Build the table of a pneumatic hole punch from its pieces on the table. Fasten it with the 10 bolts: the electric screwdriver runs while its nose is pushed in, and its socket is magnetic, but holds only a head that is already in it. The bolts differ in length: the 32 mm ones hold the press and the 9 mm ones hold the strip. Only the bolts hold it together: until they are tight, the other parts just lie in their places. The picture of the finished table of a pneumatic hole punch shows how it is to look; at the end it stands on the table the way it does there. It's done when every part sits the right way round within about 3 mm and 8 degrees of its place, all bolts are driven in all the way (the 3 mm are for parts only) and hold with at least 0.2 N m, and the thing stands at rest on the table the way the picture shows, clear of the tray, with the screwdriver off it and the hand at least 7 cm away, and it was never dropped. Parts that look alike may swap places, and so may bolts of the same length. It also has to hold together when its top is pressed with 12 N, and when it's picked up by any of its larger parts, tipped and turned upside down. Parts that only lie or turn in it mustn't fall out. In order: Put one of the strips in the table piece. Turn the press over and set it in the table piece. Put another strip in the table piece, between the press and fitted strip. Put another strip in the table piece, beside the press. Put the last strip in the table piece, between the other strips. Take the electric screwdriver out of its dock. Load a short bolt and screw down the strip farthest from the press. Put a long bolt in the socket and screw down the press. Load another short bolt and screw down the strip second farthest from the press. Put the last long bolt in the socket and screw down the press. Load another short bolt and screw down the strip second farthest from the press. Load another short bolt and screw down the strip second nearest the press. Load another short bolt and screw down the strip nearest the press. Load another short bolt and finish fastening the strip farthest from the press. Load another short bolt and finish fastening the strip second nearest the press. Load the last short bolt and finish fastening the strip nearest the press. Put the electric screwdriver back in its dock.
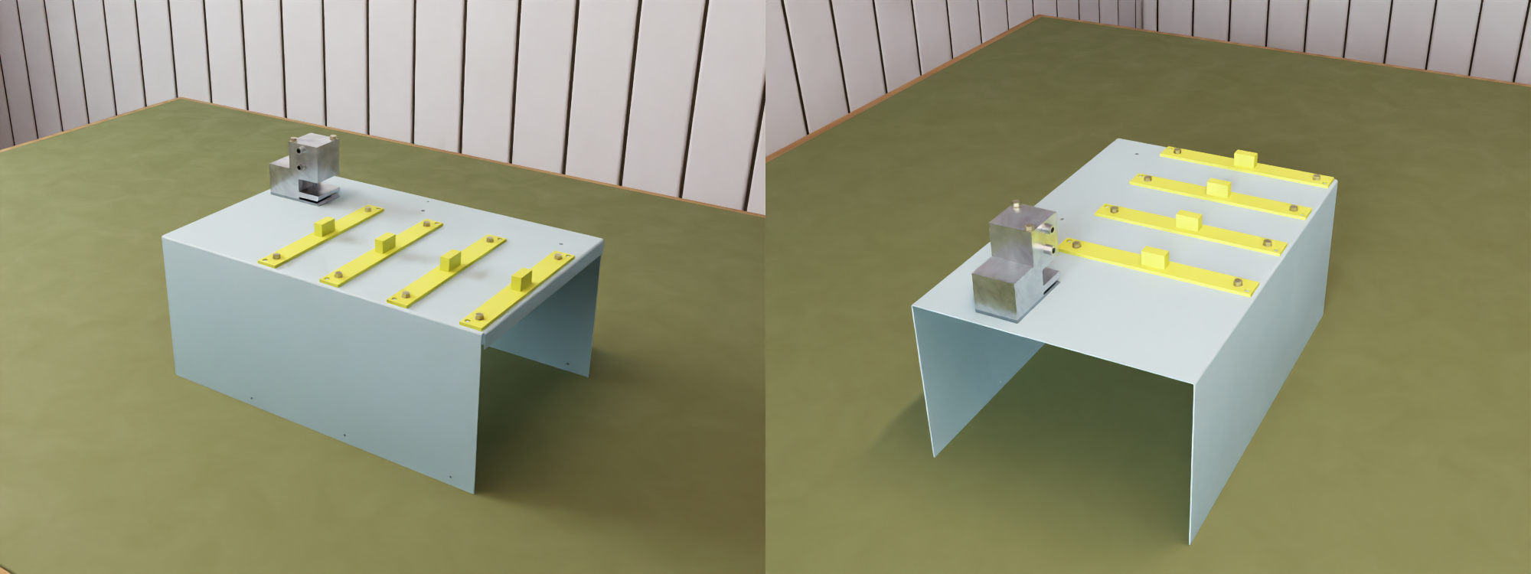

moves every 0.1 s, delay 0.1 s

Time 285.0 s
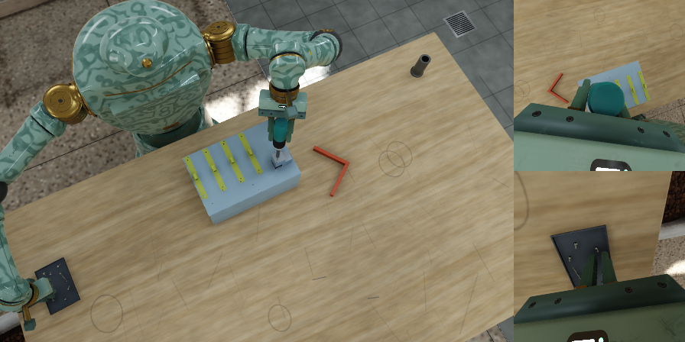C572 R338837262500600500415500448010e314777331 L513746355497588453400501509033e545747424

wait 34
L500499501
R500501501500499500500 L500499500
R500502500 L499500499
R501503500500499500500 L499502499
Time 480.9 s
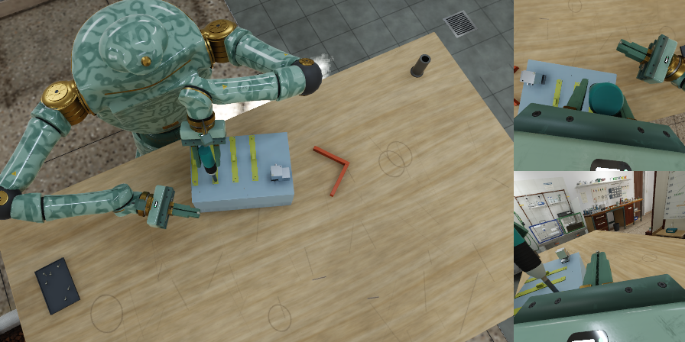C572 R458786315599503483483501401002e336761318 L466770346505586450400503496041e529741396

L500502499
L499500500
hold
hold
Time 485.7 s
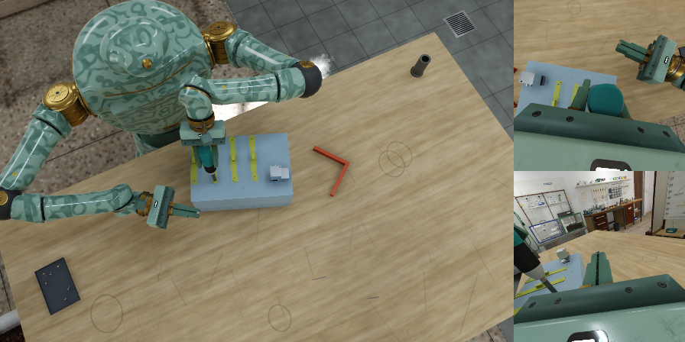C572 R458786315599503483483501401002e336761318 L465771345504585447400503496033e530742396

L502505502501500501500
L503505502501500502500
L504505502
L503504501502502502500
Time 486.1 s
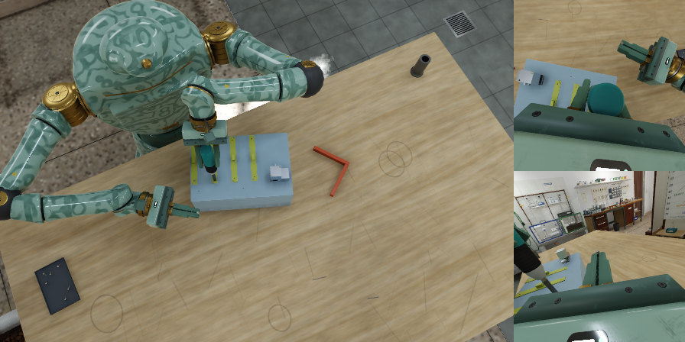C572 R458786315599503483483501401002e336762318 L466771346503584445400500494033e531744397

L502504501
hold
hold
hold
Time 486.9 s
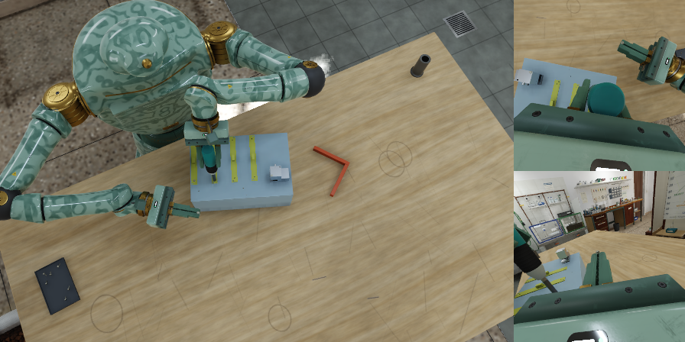C572 R458786315599503483483501401002e336762318 L467772346502584446400499495034e532745397

hold
hold
hold
hold
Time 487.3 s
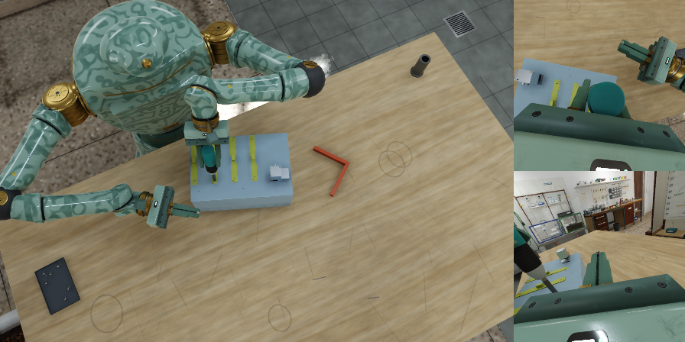C572 R458786315599503483483500401002e336762318 L467772346501584446400499495033e532745397

hold
L501500501
L500498501
L500497501
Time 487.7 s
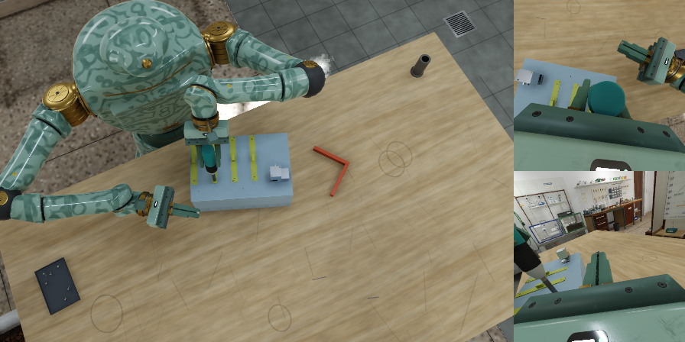C572 R458786315599503483483501401002e336762318 L467771346501584446400499496033e532745398

L501497501
L501496501
hold
hold
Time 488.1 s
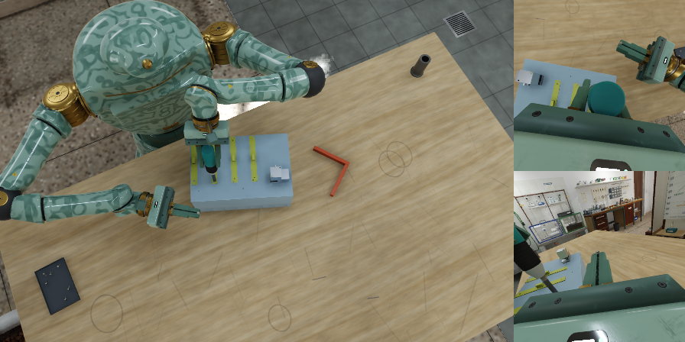C572 R459786315599503483483501401002e336761318 L467771346501584446400499497033e532745397

hold
hold
hold
L501499502
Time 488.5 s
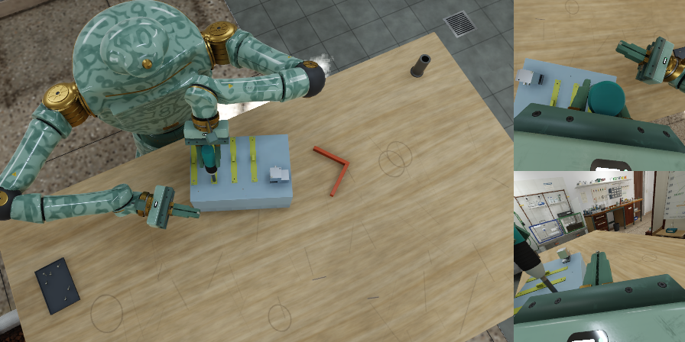C572 R458786315599503483483501401002e336761318 L467771346501584446400499497033e532745398

L501498502
hold
hold
hold
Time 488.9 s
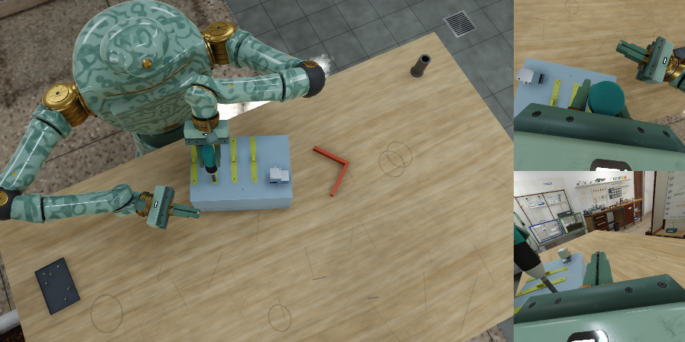C572 R458786315599503483483501401002e336761318 L466771346500584446400498497033e532745398

hold
L501499501
L501498501
hold
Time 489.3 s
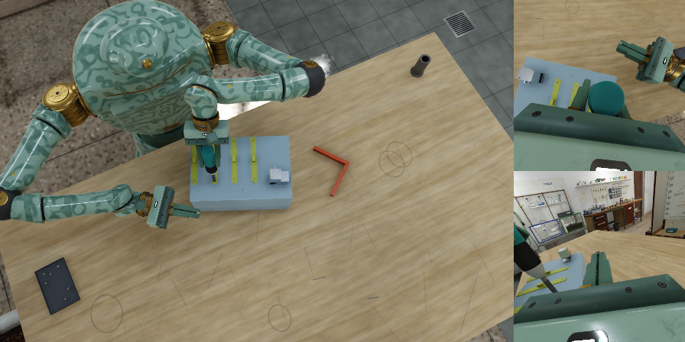C572 R458786315599503483483501401002e336761318 L466771346501584446400498496033e532745398

hold
hold
hold
L501499501
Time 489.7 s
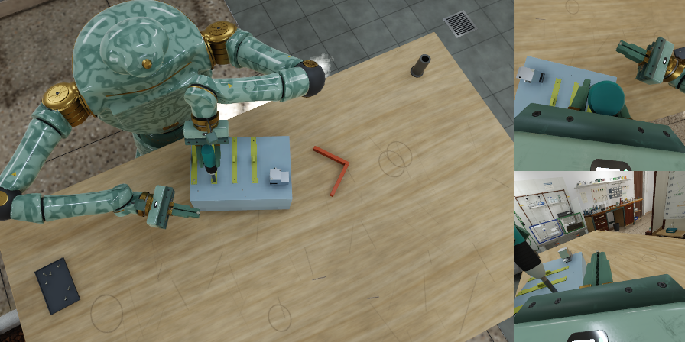C572 R458786315599503483483501401002e336761318 L466771346501584446400499496033e532745398

L501498502
L501498502
hold
hold
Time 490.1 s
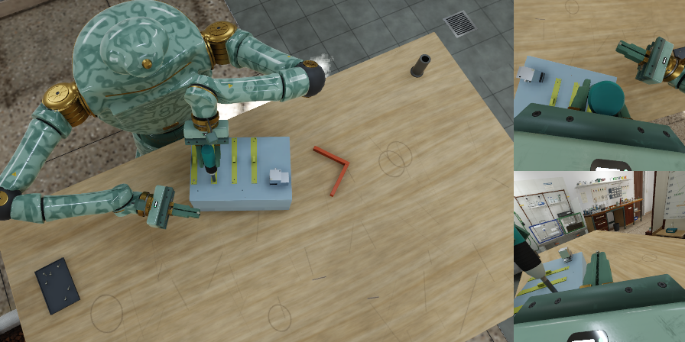C572 R458786315599503483483501401002e336761318 L466770346501584446400498497033e532745398

hold
hold
L500499501501500498500
L499499501
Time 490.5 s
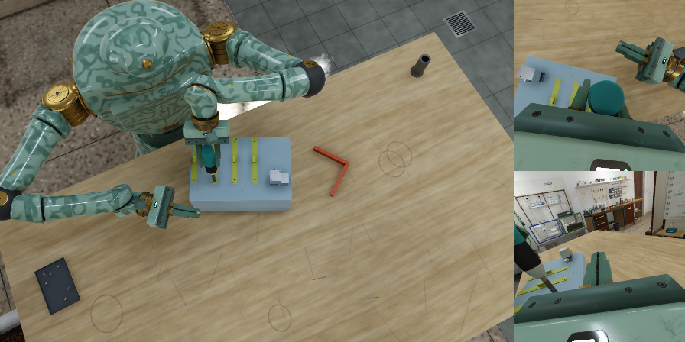C572 R458786315599503483483501401002e336761318 L466770346501584446400499497033e532745397

L498499502500499498500
L497499502
L497499502500500498500
L497499502
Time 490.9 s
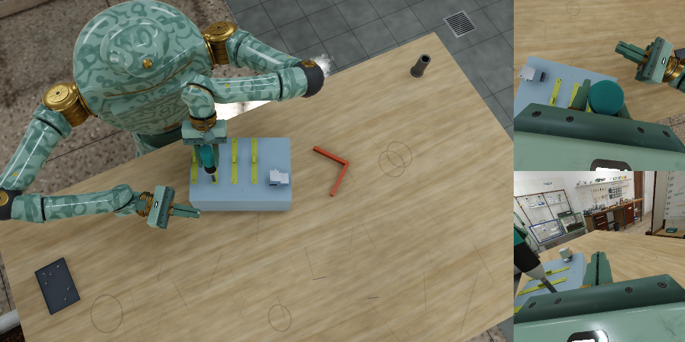C572 R459786315599503483483501401002e336762318 L465770346503583445400501496033e531743397

L498499502
hold
hold
hold
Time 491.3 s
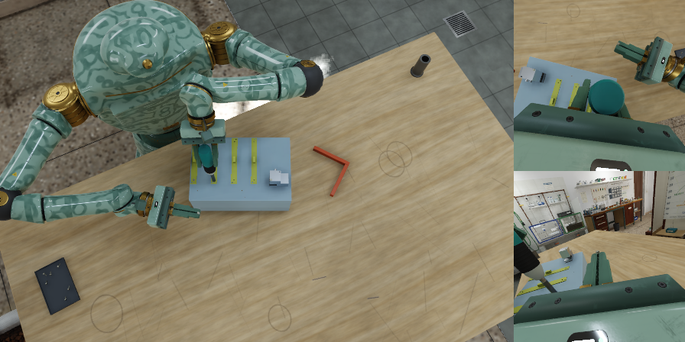C572 R459786315599503483483501401002e336762318 L465770346504583444400502496033e530743397

hold
hold
hold
hold
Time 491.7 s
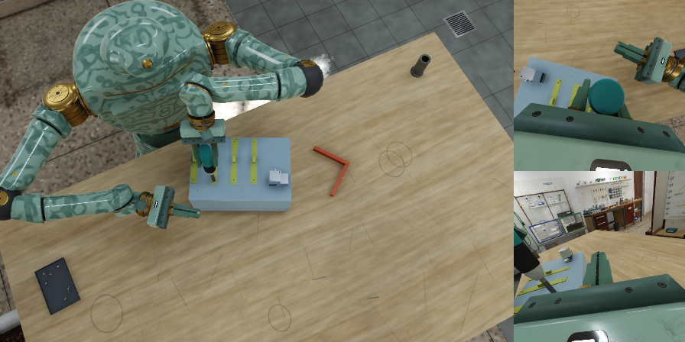C572 R459786315599503483483501401002e336761318 L465770346503583444400502496033e530743397

hold
hold
L499500501
hold
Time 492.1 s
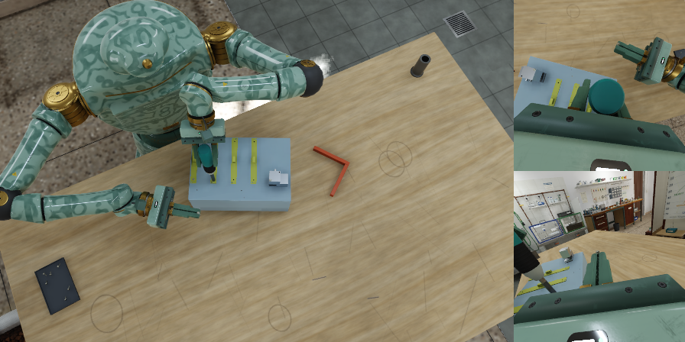C572 R458786315599503483483501401002e336761318 L465770346503583444400501496033e530743397

hold
hold
hold
hold
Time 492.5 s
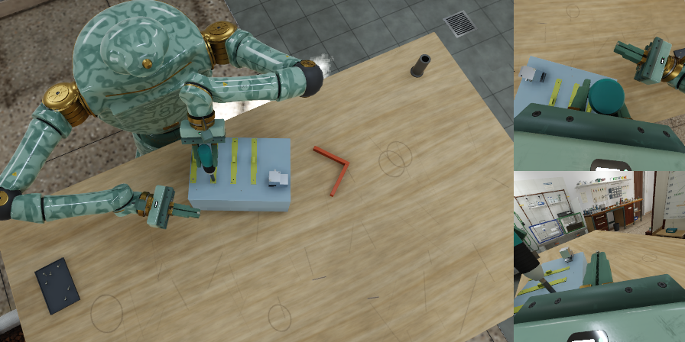C572 R459786315599503483483501401002e336762318 L465770346503583444400501496033e530743397

hold
L500500501
hold
hold
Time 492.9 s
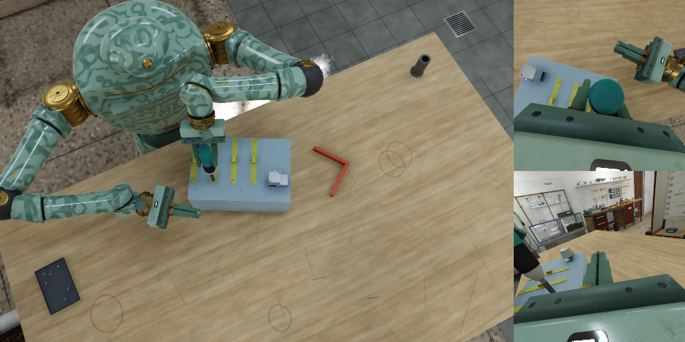C572 R459786315599503483483501401002e336762318 L465770346503583444400501496033e531743397

hold
hold
hold
hold
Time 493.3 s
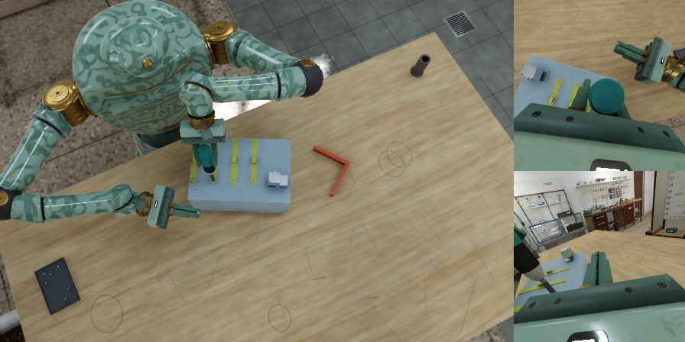C572 R458786315599503483483501401002e336762318 L465770346503583445400501496033e530742396

hold
hold
hold
hold
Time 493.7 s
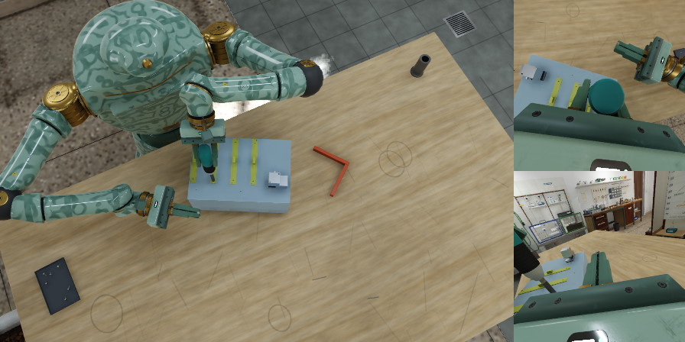C572 R459786315599503483483501401002e336762318 L465770346503583444400501496033e530743397

hold
hold
hold
hold
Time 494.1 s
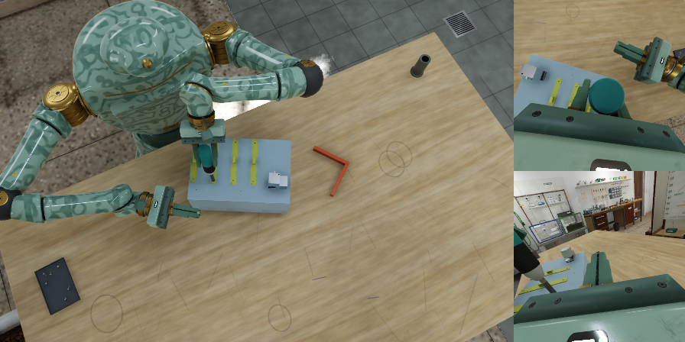C572 R458786315599503483483501401002e336762318 L465770346503583444400501496033e531743397

hold
hold
hold
hold
